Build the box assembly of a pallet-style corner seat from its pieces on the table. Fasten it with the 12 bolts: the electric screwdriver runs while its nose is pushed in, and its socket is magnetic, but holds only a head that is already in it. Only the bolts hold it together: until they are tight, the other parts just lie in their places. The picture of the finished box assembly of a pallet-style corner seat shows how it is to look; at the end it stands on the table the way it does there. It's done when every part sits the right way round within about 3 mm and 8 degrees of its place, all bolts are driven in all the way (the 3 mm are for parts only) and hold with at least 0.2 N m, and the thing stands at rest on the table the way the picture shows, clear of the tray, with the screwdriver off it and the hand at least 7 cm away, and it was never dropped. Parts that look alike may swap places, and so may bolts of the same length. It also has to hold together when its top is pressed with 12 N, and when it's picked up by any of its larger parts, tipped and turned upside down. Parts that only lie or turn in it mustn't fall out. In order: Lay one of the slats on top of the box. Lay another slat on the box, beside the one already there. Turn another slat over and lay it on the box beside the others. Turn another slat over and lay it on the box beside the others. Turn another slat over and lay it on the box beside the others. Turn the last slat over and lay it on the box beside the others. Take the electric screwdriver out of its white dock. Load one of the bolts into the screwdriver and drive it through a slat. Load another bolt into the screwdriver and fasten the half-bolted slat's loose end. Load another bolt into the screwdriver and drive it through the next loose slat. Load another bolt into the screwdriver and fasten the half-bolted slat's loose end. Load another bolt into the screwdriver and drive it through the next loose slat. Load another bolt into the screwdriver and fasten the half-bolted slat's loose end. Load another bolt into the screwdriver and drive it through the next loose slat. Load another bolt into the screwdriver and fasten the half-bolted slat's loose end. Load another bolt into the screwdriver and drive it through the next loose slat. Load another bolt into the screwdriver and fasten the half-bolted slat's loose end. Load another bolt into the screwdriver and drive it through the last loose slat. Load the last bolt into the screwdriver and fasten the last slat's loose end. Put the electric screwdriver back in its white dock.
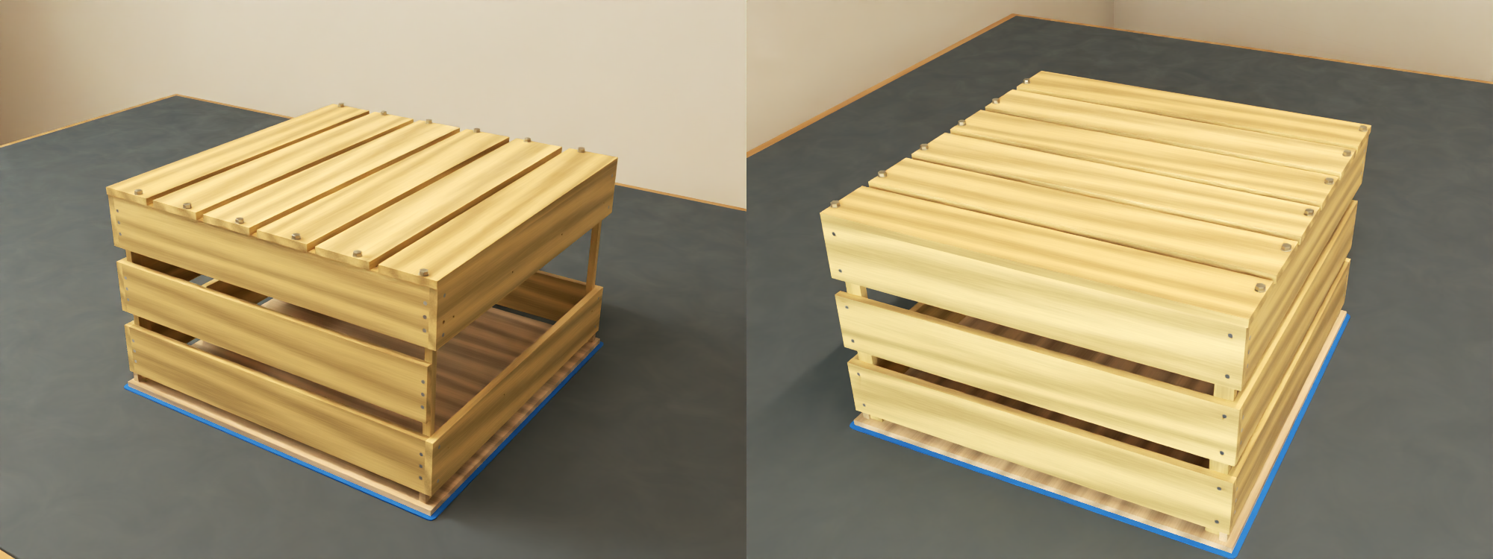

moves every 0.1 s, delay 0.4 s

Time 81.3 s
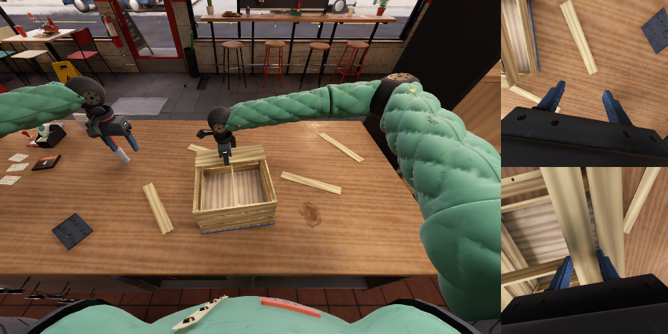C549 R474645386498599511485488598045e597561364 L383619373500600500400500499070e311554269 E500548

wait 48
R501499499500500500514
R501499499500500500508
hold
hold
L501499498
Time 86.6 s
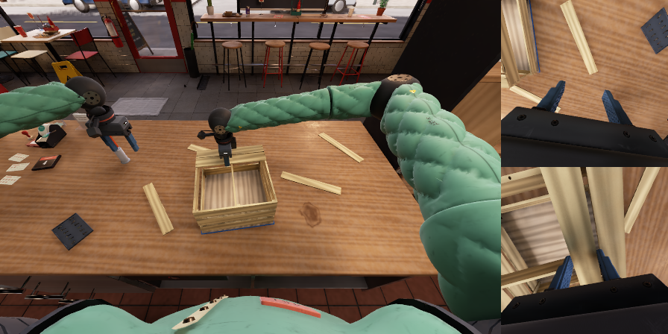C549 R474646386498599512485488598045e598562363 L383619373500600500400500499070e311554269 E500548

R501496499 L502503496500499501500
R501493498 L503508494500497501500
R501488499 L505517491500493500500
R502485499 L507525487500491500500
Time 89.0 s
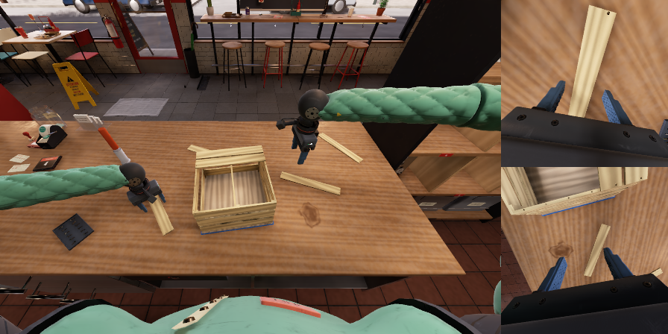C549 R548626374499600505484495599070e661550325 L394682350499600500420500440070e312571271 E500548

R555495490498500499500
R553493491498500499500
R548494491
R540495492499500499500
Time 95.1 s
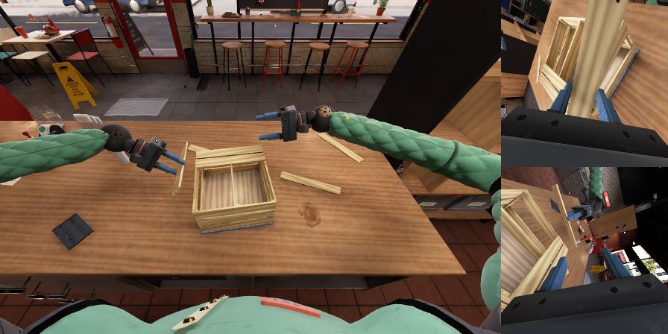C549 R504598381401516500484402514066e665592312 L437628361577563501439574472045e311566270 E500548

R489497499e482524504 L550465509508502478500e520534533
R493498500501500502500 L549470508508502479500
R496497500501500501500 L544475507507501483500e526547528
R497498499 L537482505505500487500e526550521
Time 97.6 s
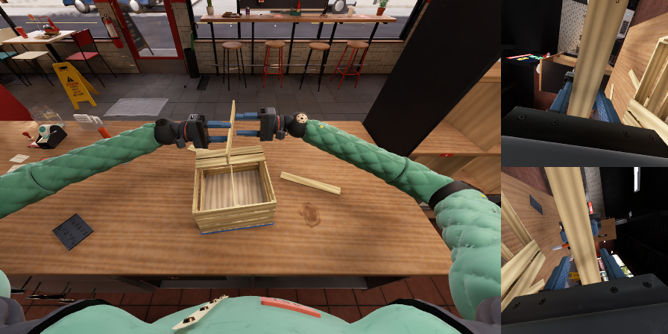C549 R486596382400500499500400500057e648615317 L484596372600500501500600499045e329599294 E500548

hold
hold
R501499499499501500460
R501499499499501500460
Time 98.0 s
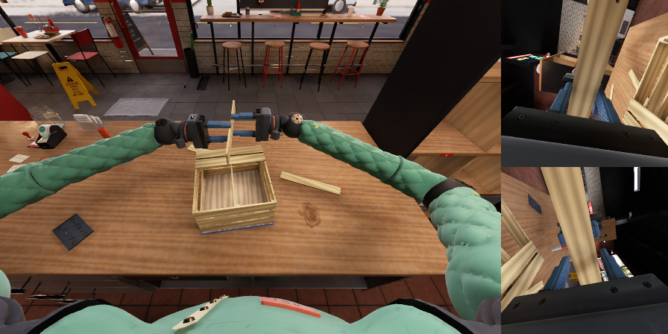C549 R482596382400500499500400500057e646616320 L484596371600500501500600499045e329599294 E500548

R501498499500500500460
R501498499501500500460
R501498499500500500490 L501499499
R501498499500500500490 L501499499500500500500
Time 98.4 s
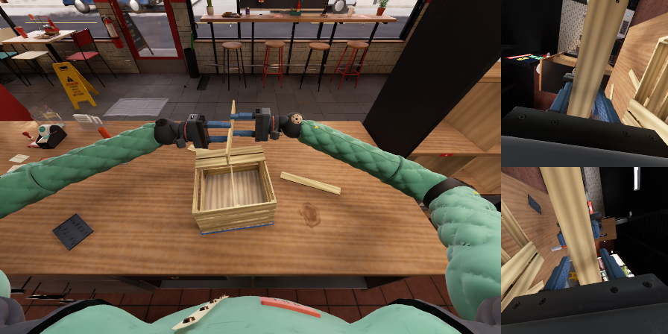C549 R482596382400500500500400501057e646615320 L484596371600500501500600499045e329599294 E500548

R501498498500500500490
hold
hold
hold
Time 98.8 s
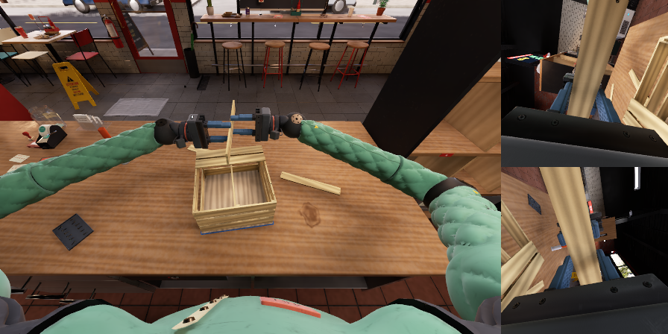C549 R482596382400500500500400501045e646615320 L484596372600500501500600499045e329599294 E500548

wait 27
L501499499500500500514
hold
hold
hold
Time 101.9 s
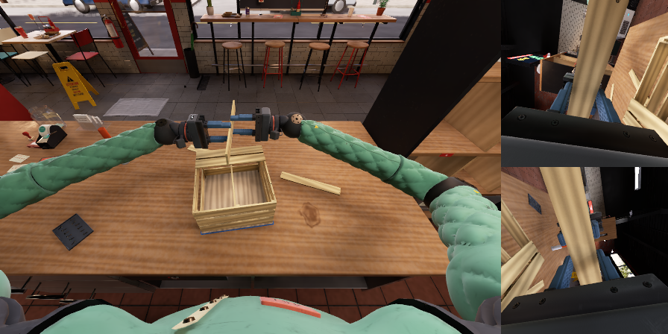C549 R482596382400500500500400501045e646615320 L484596371600500501500600499045e329599294 E500548

hold
R501499499 L491498498e499507495
L474498498e494512481
L462499498e492515472
L459498498e493515472
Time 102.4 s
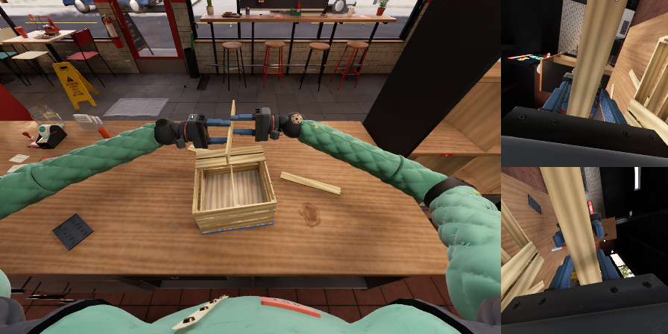C549 R482596382400500500500400501045e646615320 L484596372600500501500600499059e329600294 E500548

R500500498499500499500 L468497499e496513480
R500502497496500496500 L480496500500500501500e500510489
R499506495492501491500e504475512 L485496501500500503500e500504494
R498510493489502486500e505466516 L479498501500500507511
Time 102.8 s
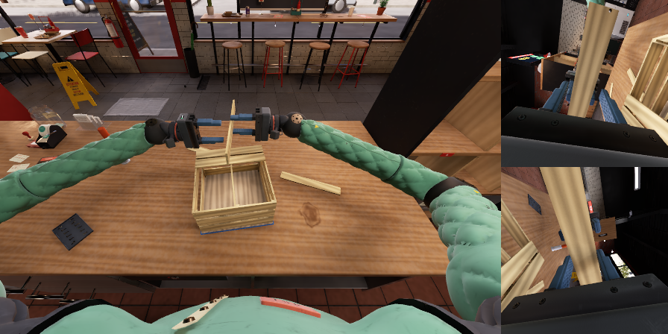C549 R482596382400500500500400501045e646615320 L474595371600500501500600499059e326602286 E500548

R497514492486503483500e503461519 L470502501500500512500
R497516491484505481500e500461520 L463504500501500516500
R497519491483507479500e495463520 L459508501501500520500
R498521493482508478500 L458512501500500525500
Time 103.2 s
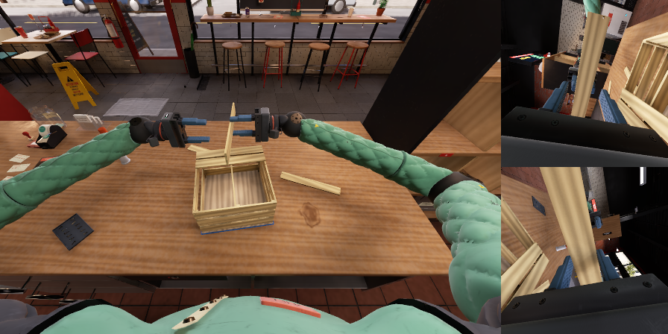C549 R482598381400507500493400507045e648609322 L463595372600502501498600499059e323605278 E500548

R501521494482510477500 L456514501500500528500
R503523496483513477500 L455517500500500529500
R503523496483515476500 L452517501500500531500
R503524496484516476500 L451517501500500531500
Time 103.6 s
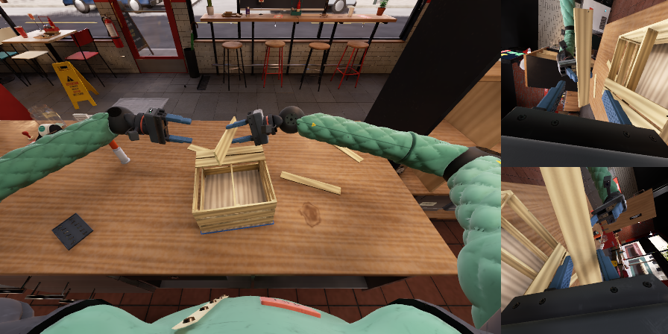C549 R480605378406533502469410530045e649591330 L448597372597524501476597499070e316590272 E500548

R504523496486517476500 L450516501500500531500
R504522496488519477500 L450516501500500531500
R505522497489520477500 L450516501500500531500
R506522497491521477500 L450517500500501531500
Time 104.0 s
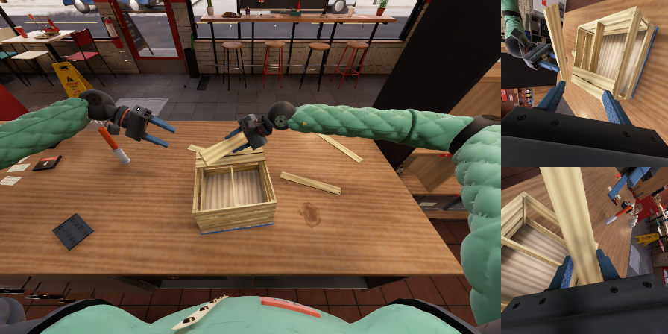C549 R480615377420560505452431554045e644574339 L431604373582557501443582499070e312577268 E500548

R506522497493522478500 L453515500500501530500
R506521497495522478500 L459512501500500526500
R506520497496521480500e458489521 L468508501500500521500
R505518498498517484500 L479505500500501514500e503502510
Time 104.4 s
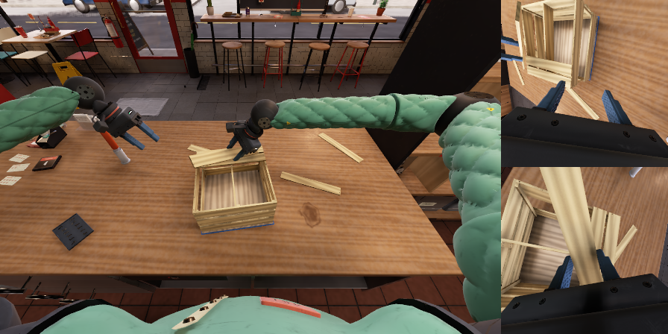C549 R482627376451587508452466581045e633564348 L406613374544590501410544498070e312572268 E500548

R504517498499512488500 L488503499500501509500
R503512499500507493500 L496498499500500505500
R503513497500504496500
R501506498
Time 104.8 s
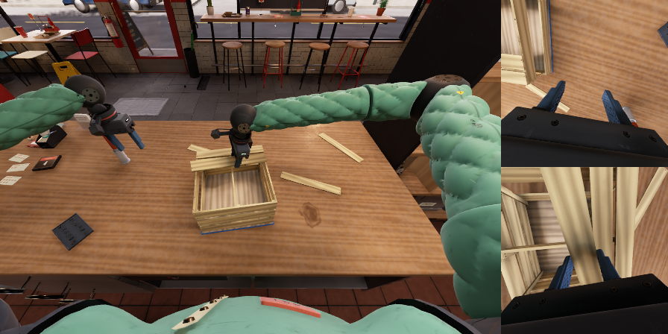C549 R485635375484598511473485595045e617557357 L388618374509600500400509498070e312571269 E500548

R500503499
hold
R501499499
hold
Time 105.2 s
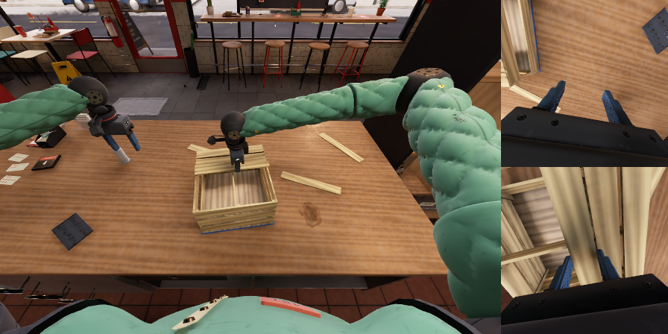C549 R486643375498599512484488598045e609557360 L384619374500600500400500498070e312570270 E500548

hold
hold
hold
hold
hold
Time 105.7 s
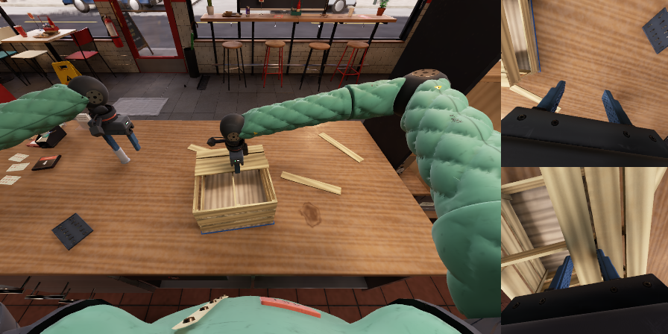C549 R486644375499599512484488598045e609558360 L384619374500600500400500499070e312570270 E500548

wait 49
R501499499
R500500499
R500501498
R500502498
R500503498
hold
R501500499
hold
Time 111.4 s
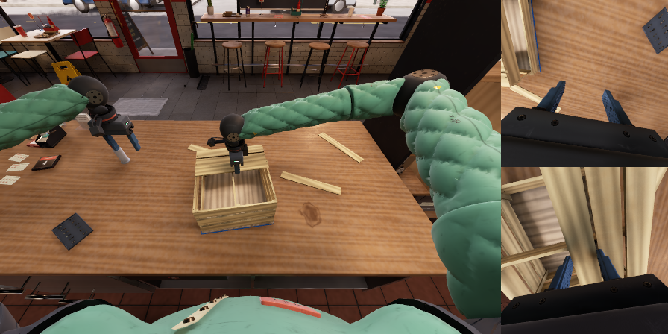C549 R486644375499599512484488598045e609558360 L384619374500600500400500499070e312570270 E500548

hold
hold
hold
hold
hold
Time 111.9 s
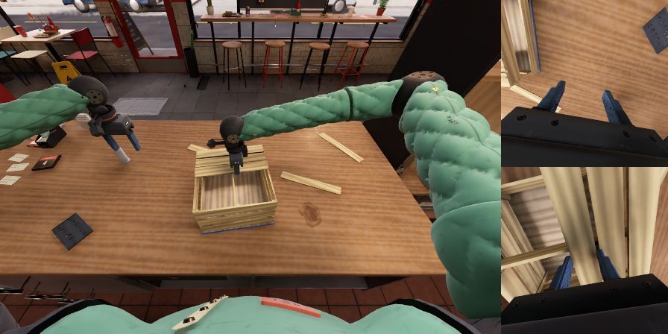C549 R485646375499599512484488598045e608559360 L384619374500600500400500499070e312570270 E500548

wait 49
R501499499500501500514
R501499499500501500508
hold
hold
R501498499
R501495499
R501492499
R501488499
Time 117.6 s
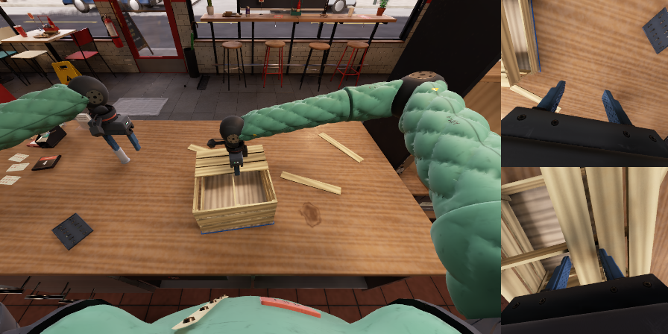C549 R485646375499599511485489598053e608559360 L384619374500600500400500499070e312570270 E500548

R502486499
R506487501
R512489505
R521489509500501500500
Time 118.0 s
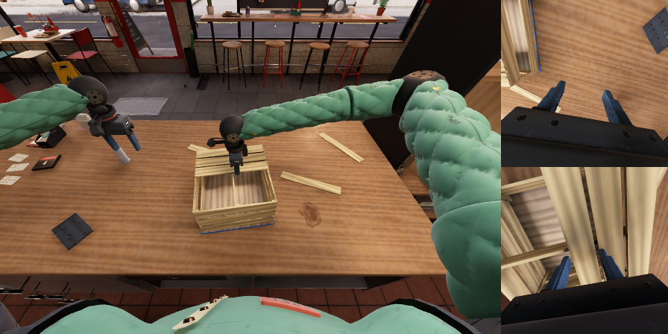C549 R485645375499599511485489598053e608558360 L384619374500600500400500499070e312570270 E500548

R529488513500504500500
R539490518499506501500
R546492521499507501517
R549496523499509501500
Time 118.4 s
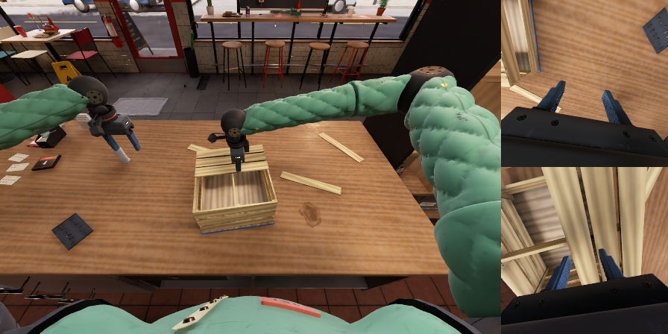C549 R488640376499599512485488598053e611555359 L384619374500600500400500499070e312570270 E500548

R547499523499509501500e529501483
R547502523499510501500 Le502503505
R548503523499510500500e525503484
R548507523499510500500
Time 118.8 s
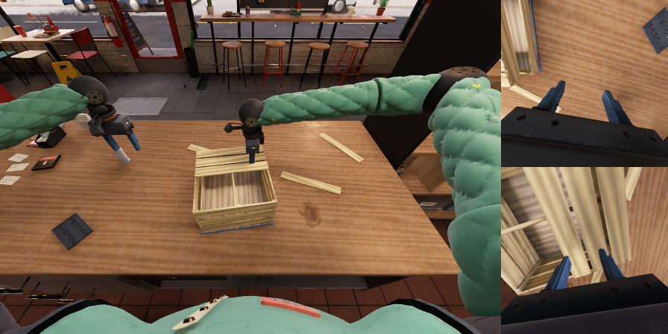C549 R503636384499599511493489599056e625554353 L384619374500600500400500499070e312570270 E500548

R547503524500509501500
R547507522499509501500
R548507523499510500500e516504487
R548507523499510500500
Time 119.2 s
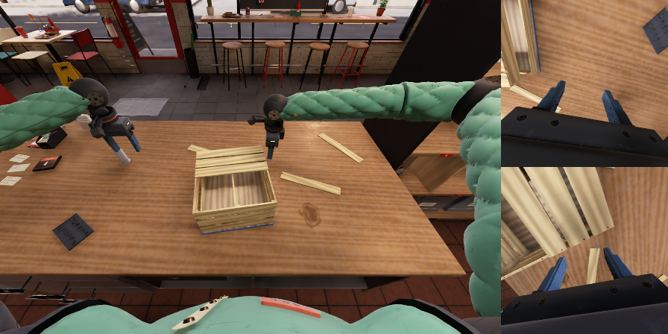C549 R523637394499600509507491599070e639555345 L384620374500600500400500499070e312570270 E500548

R549508524499510500500
R548510523499510501500
R547509523500510501500e509505492
R547510522500510500500 Le502505506
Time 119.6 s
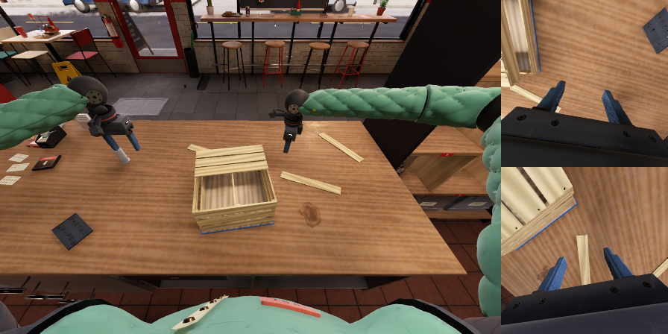C549 R543640405499600507522493597070e649556337 L384620374500600500400500499070e312570270 E500548

R548509523499510500500e504507495
R547509523499509500500 Le503499506
R547514521499509500500
R546514522500510500500
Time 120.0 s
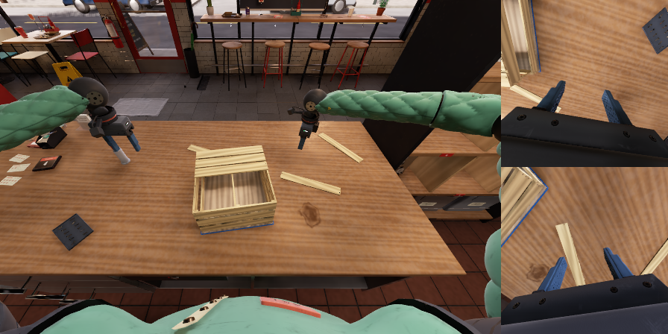C549 R563644416499600506536495593070e656557331 L384619374500600500400500499070e311570270 E500548

R546512523500510500500e497507503
R547514522499510500500 Le502504507
R546513522499510500500
R545514522500510500500
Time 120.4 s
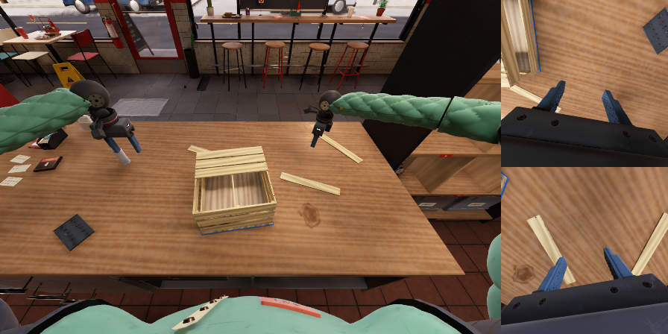C549 R583651426500600504549497587070e659562327 L384621374500600500400500499070e311572270 E500548

R544517521500509500500
R544518521500509500500
R543520520499510500500
R543522520499510500500
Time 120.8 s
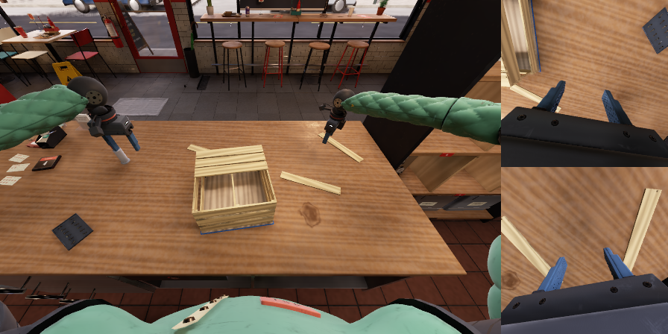C549 R602656436500600502561498579070e659563326 L383620374500600500400500498070e311570269 E500548

R541523520500509500500
R537524518500508499500
R530524514500507499500
R521522509500505499500
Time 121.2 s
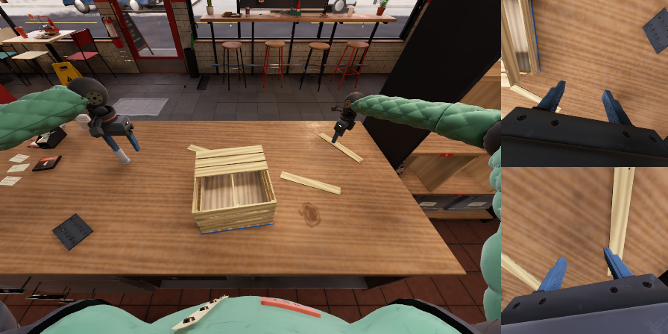C549 R621664446499600501572500569070e656569329 L383620374500600500400500499070e311570270 E500548

R515518505500503499500
R508510503
R503506501
R501502500501500500500
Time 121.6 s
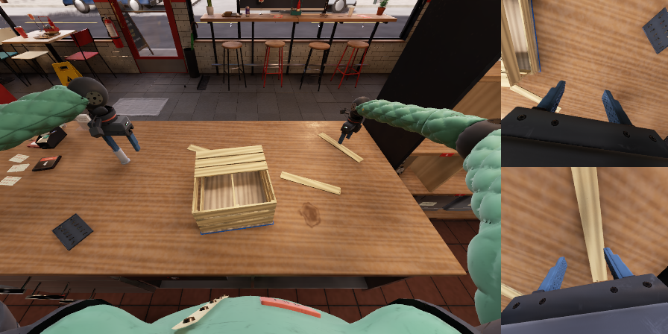C549 R636675454499600500580501560070e649576334 L383620374500600500400500499070e311570269 E500548

R500499499
hold
hold
hold
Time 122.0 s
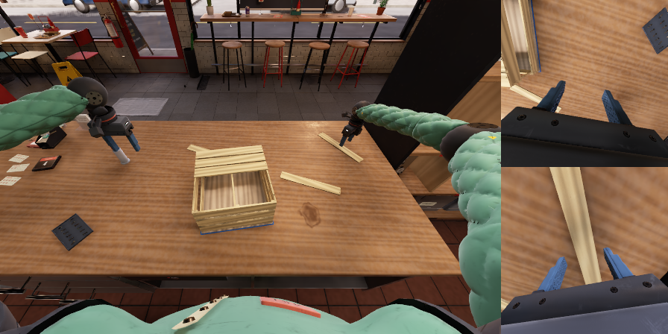C549 R640681456500600499582500558070e645580336 L383620374500600500400500499070e311570269 E500548

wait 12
R501499499500500500487
R501502499
R500506499
R500512499 L503498499500501499500
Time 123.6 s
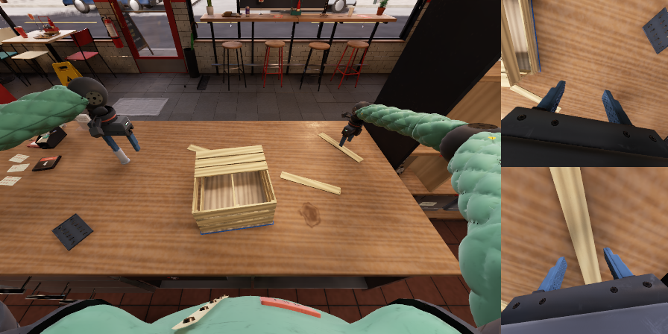C549 R640681456500600500582500558070e645580336 L383620374500600500400500499070e311570269 E500548

R500518499 L507498499500501498500
R500518499 L512497499500500496500
R501514499 L516497500500500495496
R501508499 L519496500500500494500
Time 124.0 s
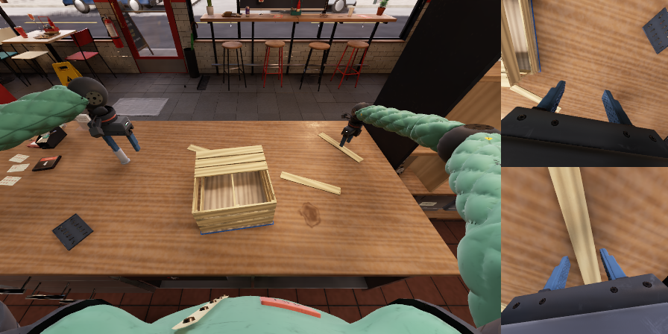C549 R640683457500600500582500558057e644581337 L383620374500600500400500499070e311570269 E500548

R501505498500500500460 L523495500500500492500
R500502499500500500460 L528494500500500490500
R500500499500500500460 L533493501500500488500
R500498499500500500460 L535493501500500488500
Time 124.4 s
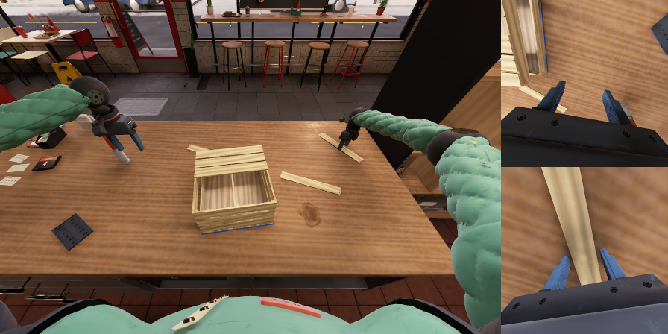C549 R641691457500600500582500558057e640586338 L389619374506600500400506499070e312571270 E500548

R501498498501500500490 L535493501500500488500
R500498498501500500490 L535493501500500488500
R500498498500500500490 L535492500500500487500
R498494498 L534492500501500487500e507509514
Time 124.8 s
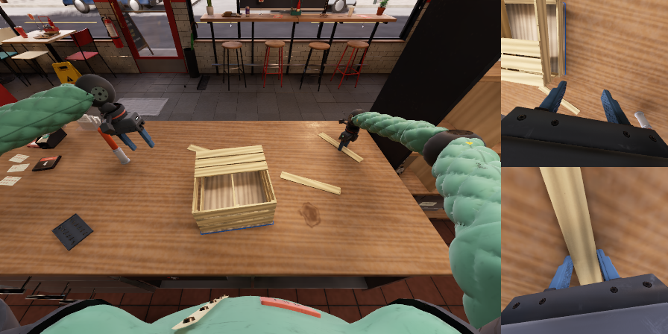C549 R641692457500600499582500558045e639587339 L401617375521598500402521499066e313574273 E500548

R496489495e494497505 L534492501501500487500
R491481492500501502500 L534492501500500488500
R485473488500502505500 L533493501500500488500
R477467483500503508500 L535493501500500487500
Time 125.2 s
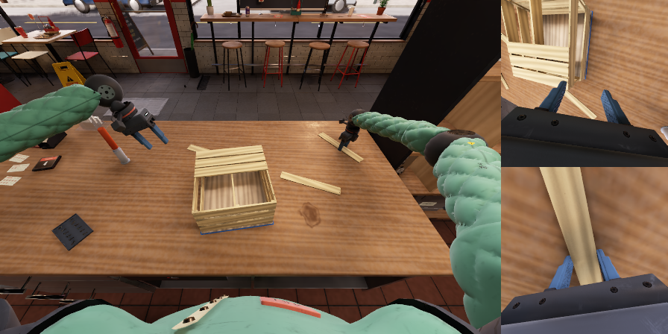C549 R640692457500600500582500558045e640587338 L416615376539592500408539499066e315577277 E500548

R470464478500504511500 L535492501500500487500
R465464476499505513500 L534492501500500487500
R461465474498505515500 L535492501501500487500
R460468474498505516500 L534493501501500488500
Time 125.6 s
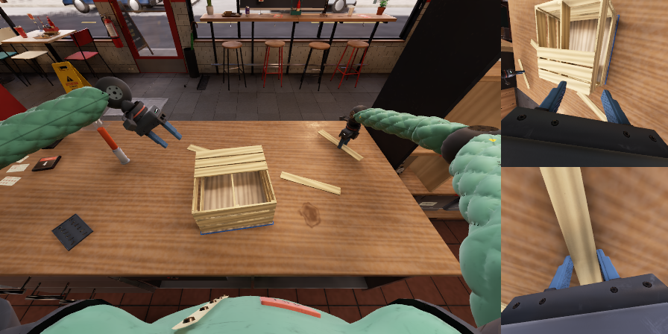C549 R635684453496600500583504556045e646581335 L430612377555584500416555499066e317580281 E500548

R460468473498506516500 L534492501500500488500
R460468473498506516500 L534492501500500487500
R459468473498505516500e511499487 L533492501500500487500e514519515
R459468473497505516500 L532492501500500488500
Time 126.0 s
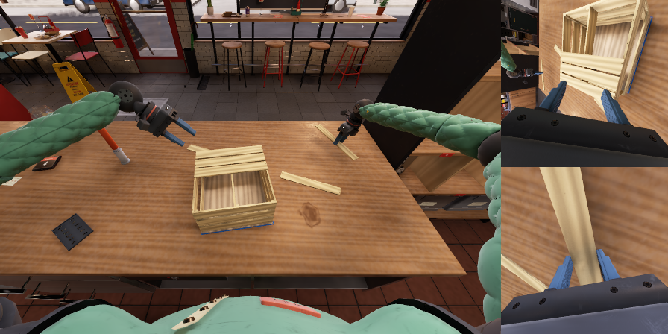C549 R620670443477597500584520550045e658575326 L445609378569572500428569500066e320587286 E500548

R459467473497505516500 L533492500500500487500
R458469472497504516500 L533492501500499487500
R459469473497504516500 L532492501500499488500
R459469472496504516500 L532492501501500488500
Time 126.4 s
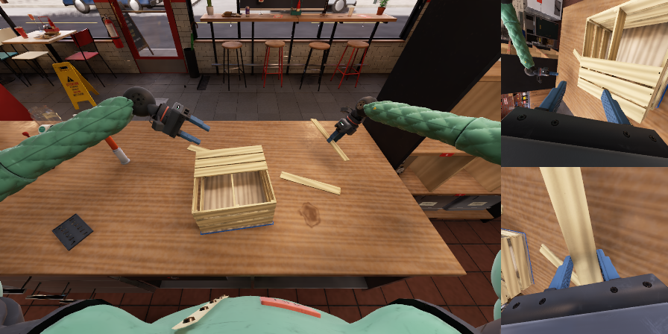C549 R603657432456590500581539542045e666573316 L459606379581559500441581500066e325594291 E500548

R458469471496505516500e505504491 L532491501501500487500
R458469471495504516500 L532492500500500487500
R458469472496504516500 L531491500500500487500
R458471472496503516500 L530492500500500488500e524528513
